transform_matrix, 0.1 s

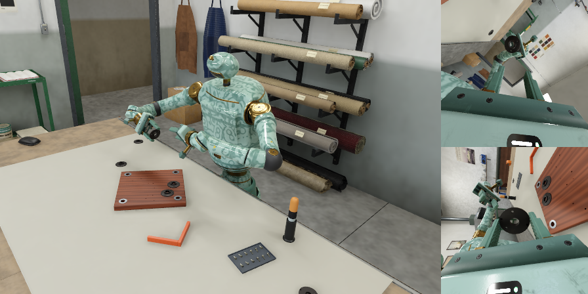R 475 -120 225, -1 97 -24, 40 -22 -89, 59. L 458 39 277, 0 -99 -15, 55 -12 82, 42. Base. Camera 1249 1229 863, -61 -67 -42, -75 66 4
right matrix: 0.918 0.395 -0.006 0.475 0.100 -0.217 0.971 -0.120 0.383 -0.892 -0.239 0.225; gripper: 0.059
left matrix: 0.834 0.552 -0.003 0.458 0.079 -0.124 -0.989 0.039 -0.547 0.824 -0.147 0.277; gripper: 0.042
base: 0.000 0.000 0.000

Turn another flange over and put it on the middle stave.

right matrix: 0.898 0.440 0.002 0.468 0.031 -0.069 0.997 -0.071 0.439 -0.895 -0.076 0.246; gripper: 0.049
left matrix: 0.834 0.552 -0.003 0.458 0.079 -0.124 -0.989 0.039 -0.546 0.825 -0.147 0.277
